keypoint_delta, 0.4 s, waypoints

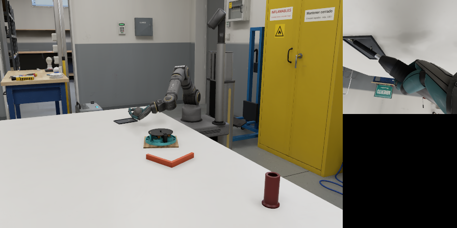R -223 366 1607, -93 -27 25, -36 81 -47, 0, tips 14 38 101, 17 43 102, 4 33 100. Base. Camera 448, 0 23 97, 100 1 0

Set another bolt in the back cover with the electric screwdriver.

R500505503500499498500499499t505528483i499477486m500498498
